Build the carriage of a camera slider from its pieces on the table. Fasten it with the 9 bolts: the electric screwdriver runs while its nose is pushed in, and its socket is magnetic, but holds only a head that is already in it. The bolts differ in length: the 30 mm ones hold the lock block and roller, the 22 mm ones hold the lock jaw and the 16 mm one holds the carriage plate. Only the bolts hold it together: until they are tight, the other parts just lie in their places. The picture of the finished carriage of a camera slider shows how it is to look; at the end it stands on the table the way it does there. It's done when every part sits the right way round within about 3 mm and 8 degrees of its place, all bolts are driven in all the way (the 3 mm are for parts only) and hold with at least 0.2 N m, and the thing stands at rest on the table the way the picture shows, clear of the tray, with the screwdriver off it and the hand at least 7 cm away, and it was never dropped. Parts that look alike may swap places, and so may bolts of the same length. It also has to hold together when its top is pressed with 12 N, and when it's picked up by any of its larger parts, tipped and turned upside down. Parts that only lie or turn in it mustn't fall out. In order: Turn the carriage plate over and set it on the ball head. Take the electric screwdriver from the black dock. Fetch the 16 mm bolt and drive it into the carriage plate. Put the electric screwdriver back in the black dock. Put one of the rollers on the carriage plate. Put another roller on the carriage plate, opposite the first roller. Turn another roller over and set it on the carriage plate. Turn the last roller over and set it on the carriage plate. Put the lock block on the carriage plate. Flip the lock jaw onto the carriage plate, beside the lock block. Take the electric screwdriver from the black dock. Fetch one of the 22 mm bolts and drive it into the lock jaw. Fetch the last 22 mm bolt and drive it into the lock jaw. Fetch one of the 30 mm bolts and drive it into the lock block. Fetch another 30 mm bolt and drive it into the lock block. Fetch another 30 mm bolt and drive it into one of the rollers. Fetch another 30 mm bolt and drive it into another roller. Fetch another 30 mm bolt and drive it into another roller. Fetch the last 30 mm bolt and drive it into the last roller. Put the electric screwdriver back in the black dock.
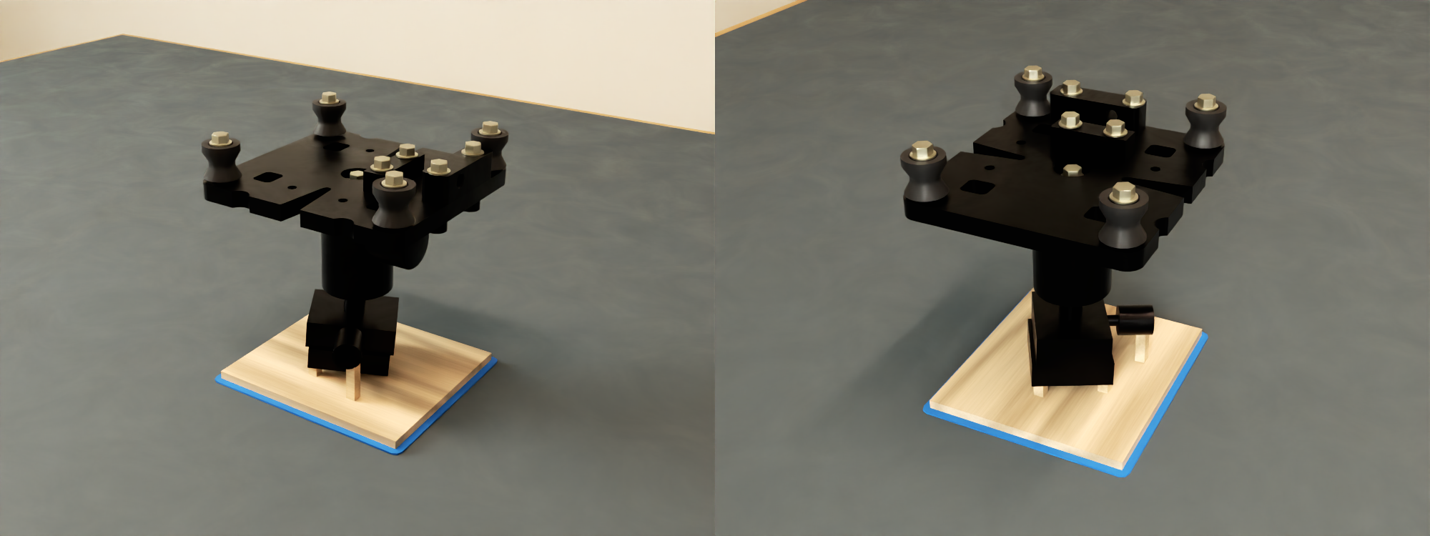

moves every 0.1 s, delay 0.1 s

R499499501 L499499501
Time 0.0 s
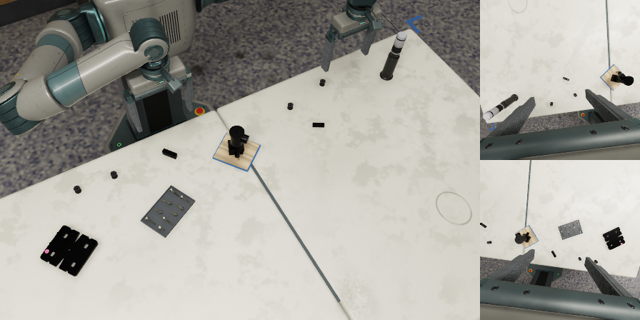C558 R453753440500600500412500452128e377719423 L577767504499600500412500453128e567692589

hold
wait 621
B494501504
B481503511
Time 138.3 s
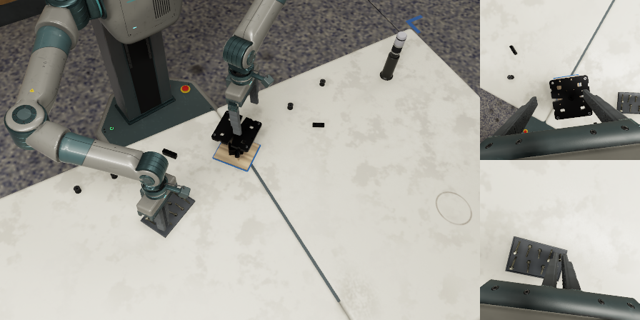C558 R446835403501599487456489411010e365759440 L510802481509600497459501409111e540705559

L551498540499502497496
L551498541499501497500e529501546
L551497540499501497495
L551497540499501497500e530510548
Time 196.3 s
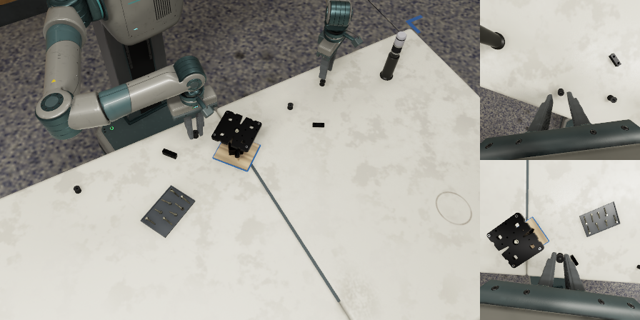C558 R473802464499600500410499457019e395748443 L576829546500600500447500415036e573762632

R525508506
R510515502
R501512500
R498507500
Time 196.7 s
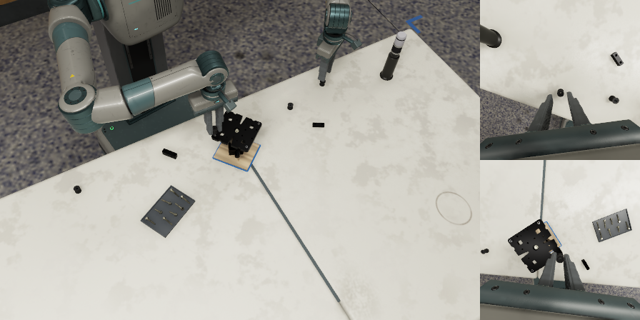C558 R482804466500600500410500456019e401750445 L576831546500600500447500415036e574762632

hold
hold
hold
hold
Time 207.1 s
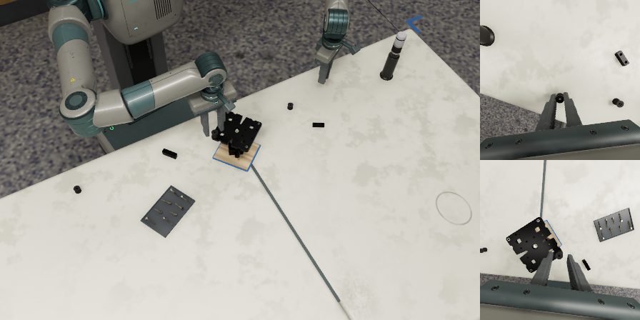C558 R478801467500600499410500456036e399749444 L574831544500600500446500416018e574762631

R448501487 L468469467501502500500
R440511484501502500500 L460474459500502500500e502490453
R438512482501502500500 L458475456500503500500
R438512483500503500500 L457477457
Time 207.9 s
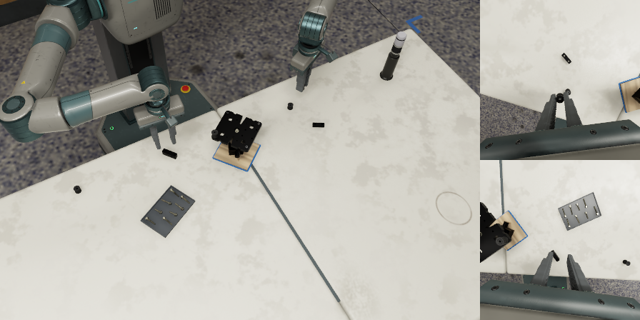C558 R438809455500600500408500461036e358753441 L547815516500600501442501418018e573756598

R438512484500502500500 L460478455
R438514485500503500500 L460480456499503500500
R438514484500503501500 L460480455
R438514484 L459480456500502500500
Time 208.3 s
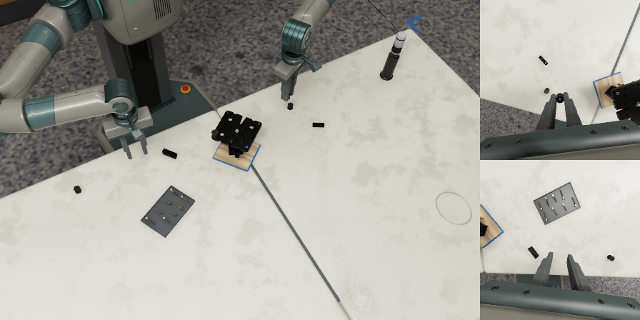C558 R417814449500600500407500464036e335756446 L534808500500600501440501420018e567751580

R438513483500502501500 L458479457500502500500e473485447
R438513484500502500500 L458479458500502500500
R438512484500503500500 L461481459499502500500
R439512484500503500500 L466490465499502500500
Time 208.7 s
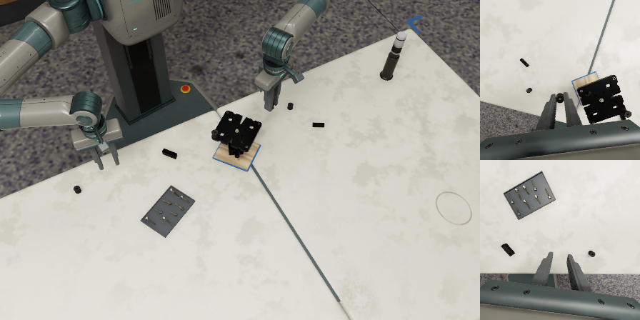C558 R398818443501600500406501466036e314759456 L522802486500600502438501421018e558746562

R440513484500503501500 L474502473
R444515486 L486512485
R452517489500502501500 L494516494
R469518494 L499512500
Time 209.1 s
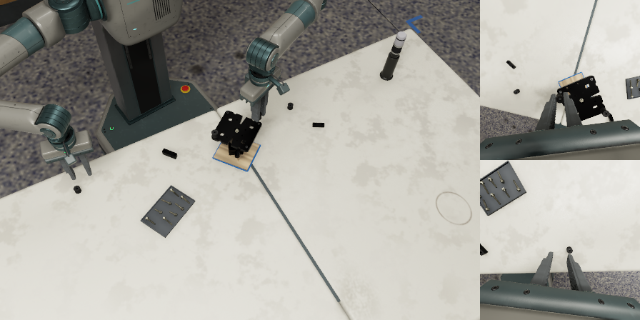C558 R377825437500600501405501469036e299760467 L515805479500600501437501422018e553747554

R485517498
hold
R500505501
R501500501
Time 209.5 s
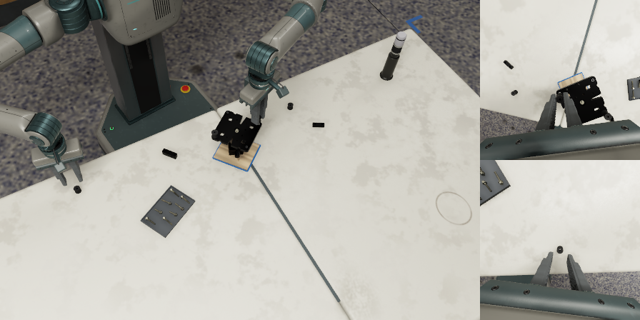C558 R375829437500600501405500469036e296761469 L515806479500600501437501422018e553748554

hold
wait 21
L501500500
L503501499500501500500
L504503498
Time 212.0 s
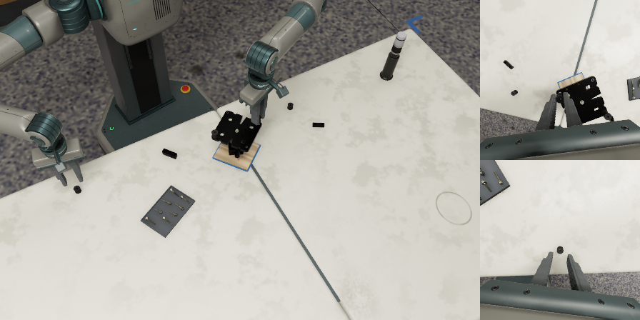C558 R375829437500600500405500469036e297761469 L515806479500600501437501422018e553748554

L503504499
L501505501
L500505502
L500505502
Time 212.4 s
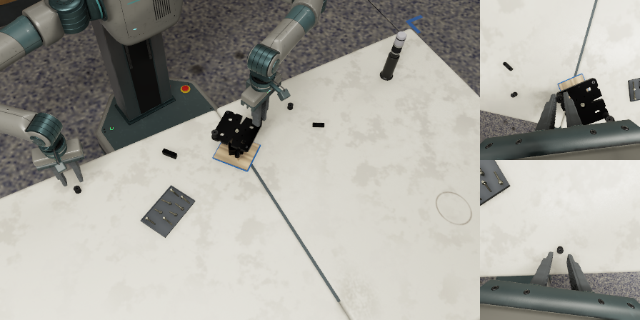C558 R375829437500600500405500469036e297761469 L516808478500600501437501423018e553749554

L500505501
L500504501
L500503501
L501502501
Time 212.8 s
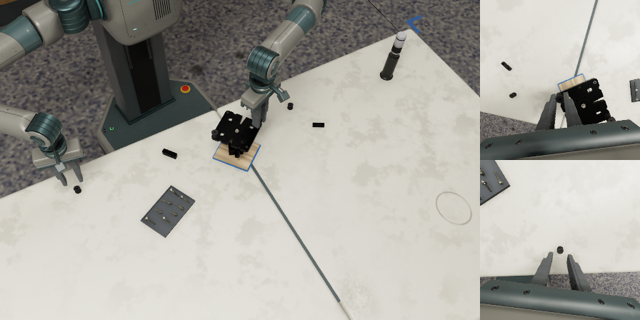C558 R375829437500600500405500469036e297761469 L516809478500600501437501423018e553750554

hold
hold
hold
hold
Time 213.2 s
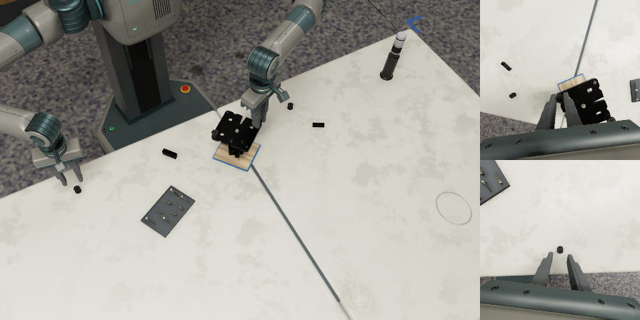C558 R375829437500600500405500469036e297761469 L516809478500600501437501423018e553750554

hold
Le500510498
Re501498499
hold
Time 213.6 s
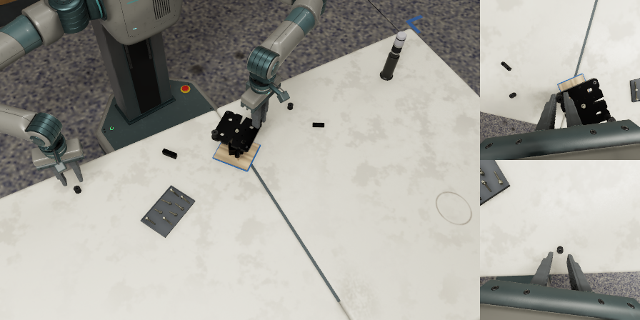C558 R375829436500600500405500469036e297760469 L516809478500600501437501423018e553752554

L500502502
hold
hold
hold
hold
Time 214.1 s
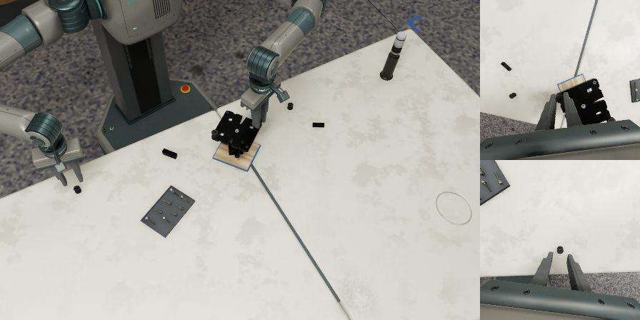C558 R375829437500600500405500469036e297761469 L516809478500600501437501423018e553753554

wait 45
R500501500
R501506498
R502512497
R502518498
R500520500
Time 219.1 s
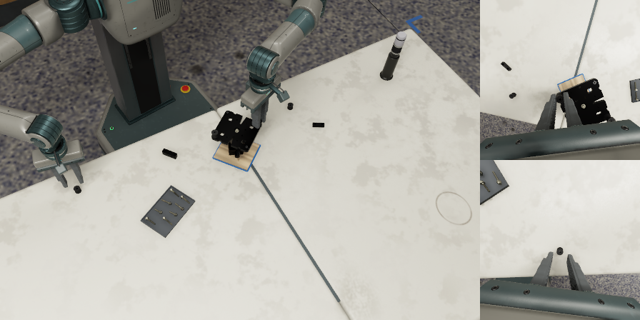C558 R375832435500600501405500469036e297761468 L516809478500600501437501423018e553753554

R500519502499500500500
R499515502
R500509502
hold
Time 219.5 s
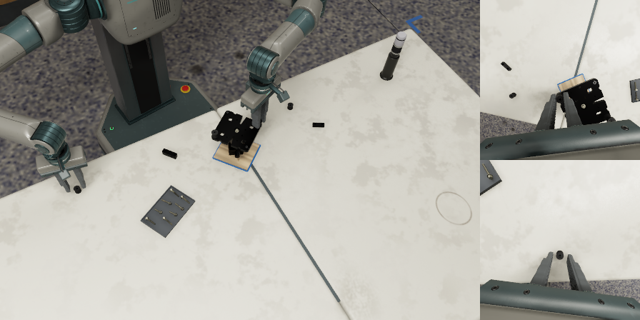C558 R375838436500600500405500469036e297762469 L516809478500600501437501423018e553753554

hold
hold
R500499501500500500472
hold
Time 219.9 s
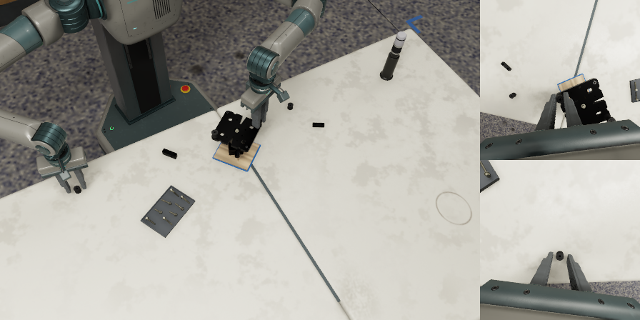C558 R375839436500600500405500469025e297762469 L516809478500600501437501423018e553753554

hold
hold
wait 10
L501502501500500500517
hold
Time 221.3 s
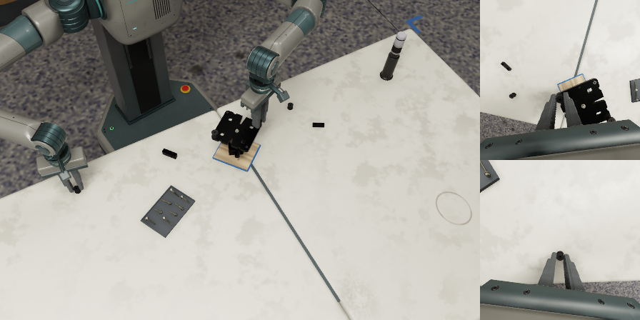C558 R375839436500600500405500469019e297762469 L516810478500600501437501423030e553753554

hold
hold
R501498501 L500497502
R500492501 L500492502
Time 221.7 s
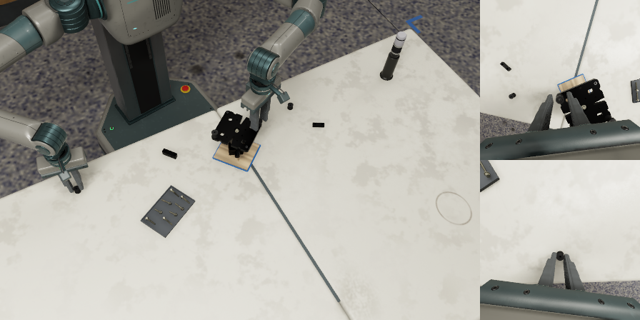C558 R375839436500600500405500469019e297762469 L516810478500600501437501423035e553753554

R501484501 L500484502
R506473504502501498500 L498473502498501502500
R513466508504503495500 L494466503495503505500
R529467517510506489500 L487470507489508511500
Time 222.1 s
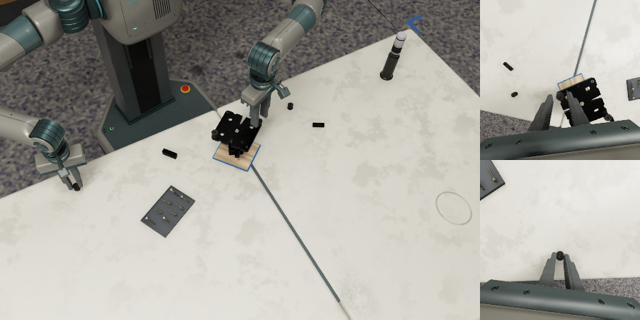C558 R377831436502600502405503470019e297761469 L515803478498600499436498423035e553749555

R545471525515509484500 L480478510482513517500
R557475531519511480500 L475486513478517521500
R563476533521512478500 L473488515476518523500e530535550
R563476533522512477500e509501492 L472489515474518523500
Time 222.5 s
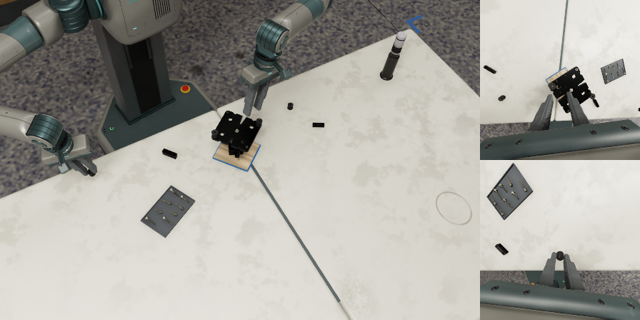C558 R393822446523595519405526484019e300761466 L507796482476595478427467439035e562756569

R563475533522512477500 L471488516473517523500
R561474533523511478500 L472487515472516522500
R560474534524510479500 L473486516471515521500
R559475533525509480500 L474486516470513520500
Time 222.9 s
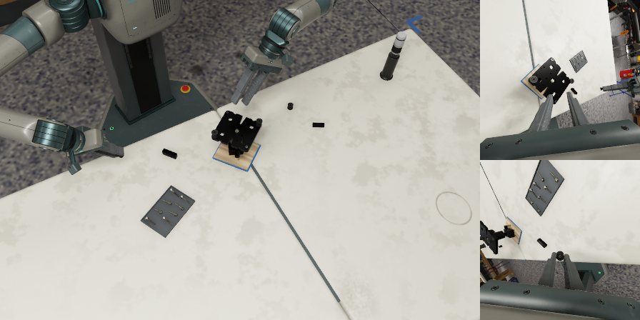C558 R414814457549578538414550507019e303762464 L498792486448574458431434470035e569771586

R558475532526509480500 L473485516469512519500
R559474532526509480500e516512488 L474484517468511519500
R558472531526508481500 L474484518468511518500
R558471530527507481500 L474486515470509517500
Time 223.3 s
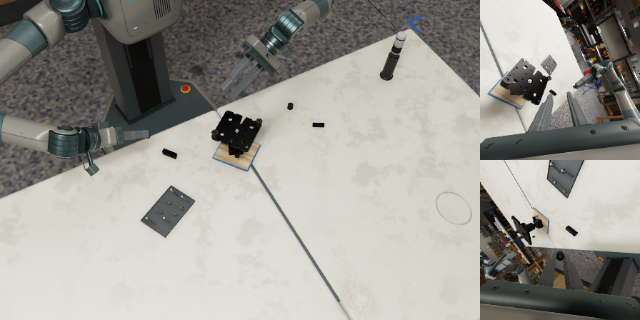C558 R437804469570547554430562535019e308766460 L487786493427538444447416511035e569790601

R557470529527506482500 L473488510473508515500e482553518
R557470529528504482500 L475493502481505510500
R557470528528503482500 L479497496490503506500
R556471527528502482500 L486500494
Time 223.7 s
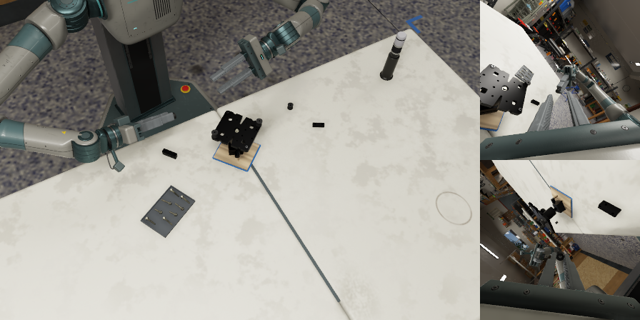C558 R454795478578518561443560556019e319775454 L480784493420519443457415532035e564804605

R553471525527503483500
R543476521522503486500
R531482516517502489500
R517490510
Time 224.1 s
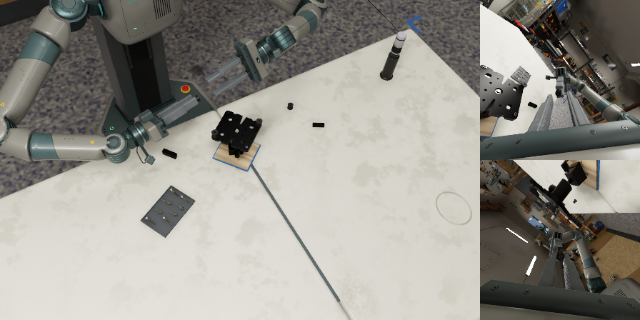C558 R470786486579485559454550573019e331791452 L479784492420518443458415532035e563805603

hold
hold
hold
hold
hold
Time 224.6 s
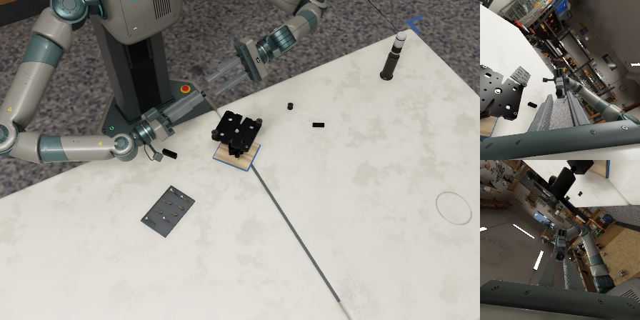C558 R471786487579483559455549575019e333794453 L479784492420518443458415532035e563805603

hold
hold
hold
hold
R500499501
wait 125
L497500498
L494501494500501500500
L490502491
L487503490500501499500
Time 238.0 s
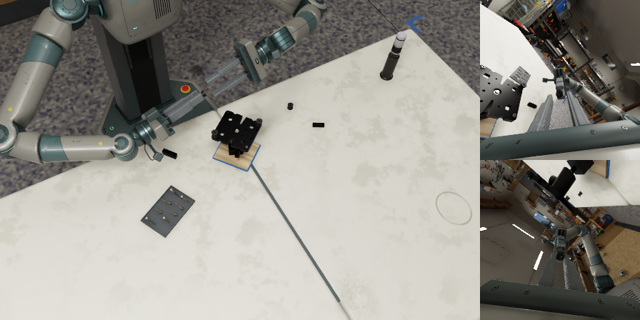C558 R471786487579483559455549575019e333794453 L477785490419518444459415532035e562806601

L487503491
L487502493
L492501496
L495500499
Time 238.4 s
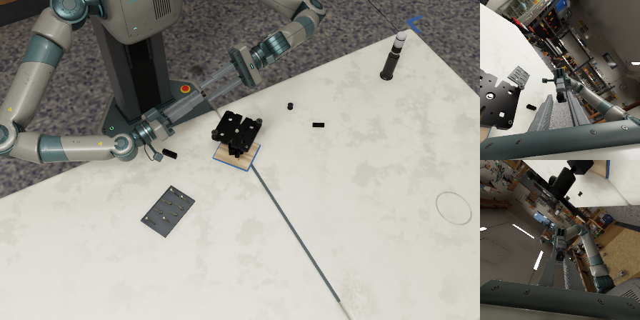C558 R471786487579483559455549575019e333794453 L473786487419518444458415532035e561806596

hold
hold
L500499501500500500472
hold
hold
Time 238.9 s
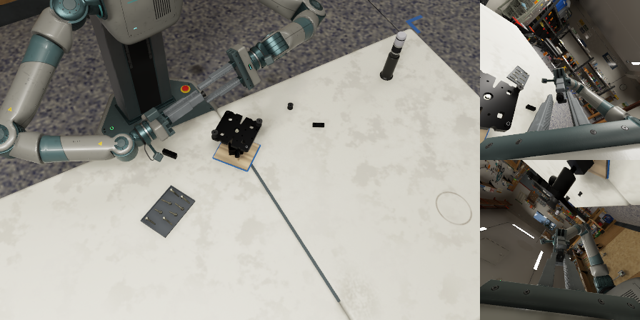C558 R471786487579483559455549575019e333794453 L473786487419518444458415532019e561806596

hold
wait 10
R500499501500500499517
hold
hold
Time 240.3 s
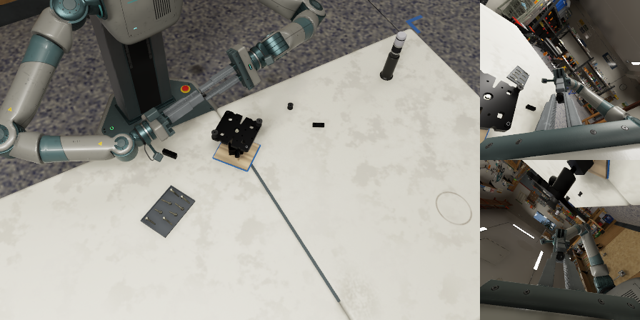C558 R472786487579483559456550575036e333795453 L473786487419518444458415532019e561806596

hold
R498500500 L500500500500500499500
R493500497 L503501497503500497500
R486501492 L507503492507500492500
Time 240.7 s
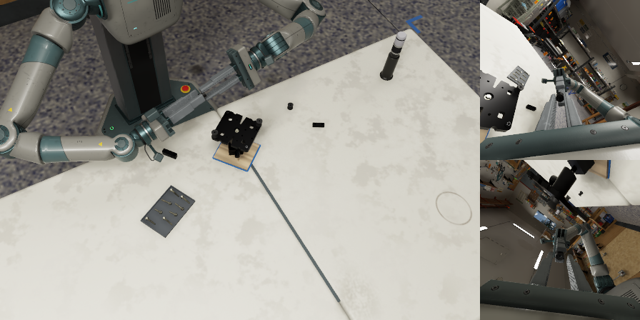C558 R470786486579483559456550575036e333795453 L473787486420521444457415531019e561805596

R478502486e483491504 L512506485513499486500
R472504481 L518509479517498480500
R464506477 L523510476521498476500
R459508474 L526510475522497474500
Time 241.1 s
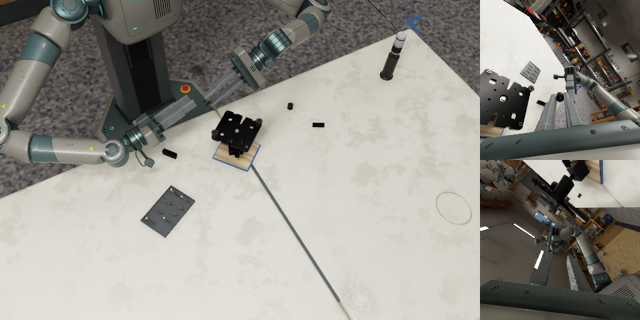C558 R461788479579483558456550575036e325792455 L480790479428548450438422513019e564791585

R455509472 L527509475523497473500
R454508471 L528509474522497472500
R454508470e476486510 L529508474522496472500e480437445
R458507470 L529508474521496472500
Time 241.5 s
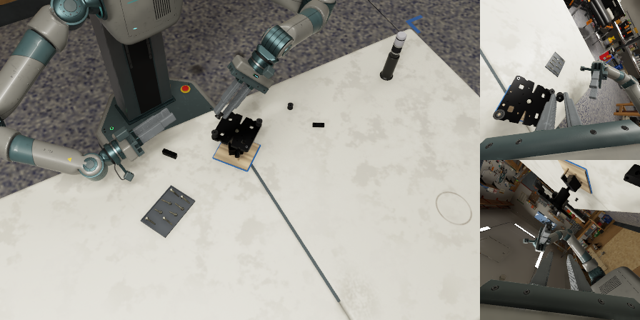C558 R445791468579483558456550575036e315788460 L489794470450580466417445493019e561770567

R467505477 L530507476521496472500
R478504485 L530506477521496472500
L530506478521496472500
R496500498 L528507479519495473500
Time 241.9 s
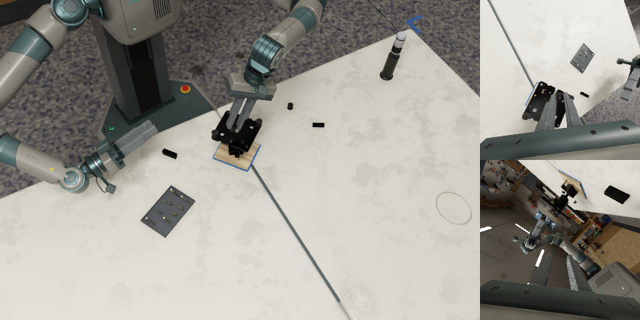C558 R437793462579482558456550575036e311785462 L500796461479597487405477478019e549752549

L524513483516496477500
L518519488512497482500
L511522494
L505519498
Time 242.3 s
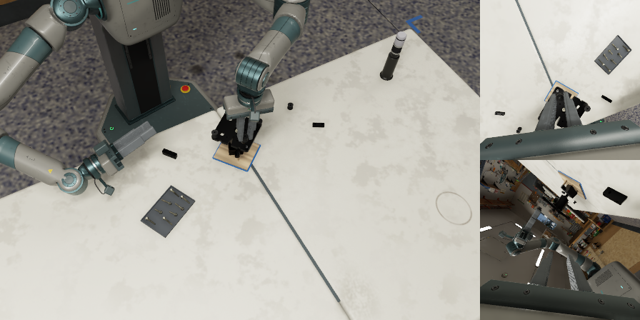C558 R437793462579482558456550575036e311785462 L505802457499600501404499473019e536746537

L501512500
hold
hold
hold
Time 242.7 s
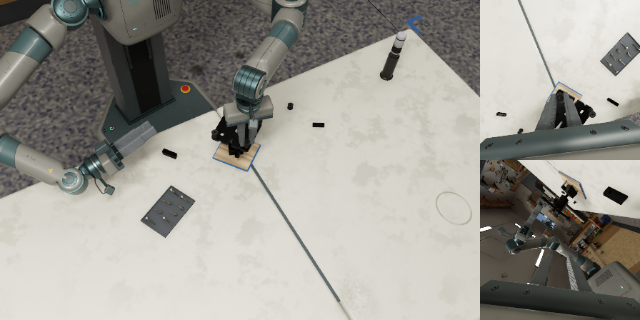C558 R437793462579482559456550575036e311785462 L506805457499600501404499473019e536748536

hold
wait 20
L501502502500500499500
L502506502
L501508502
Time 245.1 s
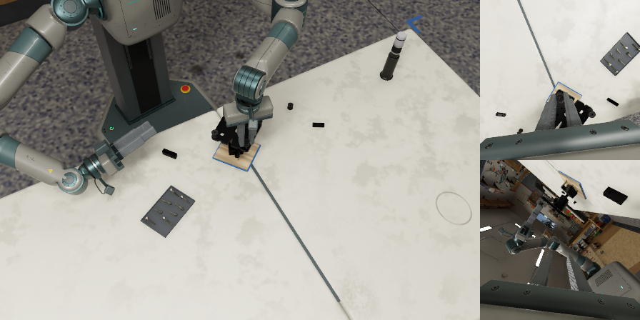C558 R437793462579482558456550575036e311785462 L506805457500600501404500474019e536748536

L501507502
L500505502
L500505502
L500505501
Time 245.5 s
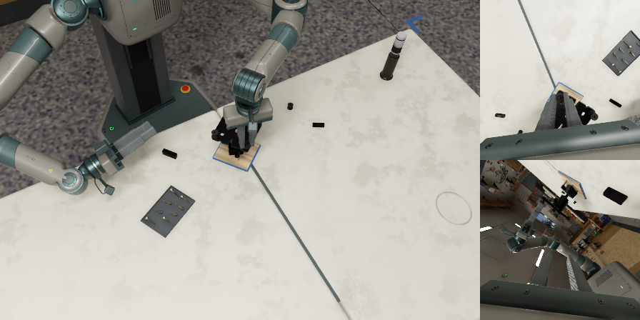C558 R437793462579482558456550575036e311785462 L506808457500600501404500474019e536750536

L500504501
hold
hold
hold
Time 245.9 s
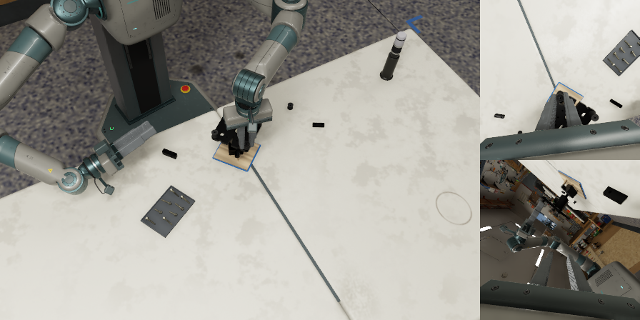C558 R437793462579482558456550575036e311785461 L506808457500600501404500474019e536750536

hold
hold
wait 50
L501503501500500500517
hold
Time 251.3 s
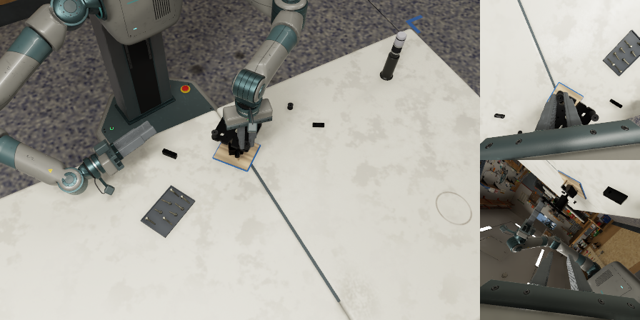C558 R437793462579482558456550575036e311785461 L506809457500600501404500474026e536750536

hold
hold
L499494502
L499487502
